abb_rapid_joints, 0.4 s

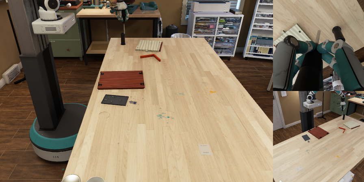R joints -45 41 85 -3 48 -35, 518 450 1029, 11 5 -99, 14 99 6, 21, tips 0 -22 145, 12 -7 144, 8 10 144, -12 17 146, -29 -6 148. Torso joints 775. Base. Camera 683 -1569 1505, -2 86 -52, 100 2 0
MoveAbsJ [-45.4,40.5,85.1,-3.1,47.8,-34.6], vmax, fine, tool0;
g_MoveTo 21.0;
Set_thumb [0.0,-21.8,144.8];
Set_index [11.8,-7.4,143.9];
Set_middle [8.3,9.7,143.8];
Set_ring [-12.2,17.1,145.8];
Set_little [-28.9,-5.9,147.9];
Set_torso [774.6];
Set_base [0.0,0.0,0.0];

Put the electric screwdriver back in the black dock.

MoveAbsJ [-52.0,49.3,69.0,-5.1,57.1,-38.6], vmax, fine, tool0;
g_MoveTo 6.4;
Set_thumb [-2.0,5.2,126.0];
Set_index [-10.2,-7.4,129.9];
Set_middle [-2.7,3.7,136.8];
Set_ring [-0.1,-15.8,121.8];
Set_little [20.0,-0.8,108.9];
Set_base [0.1,-0.1,0.0];
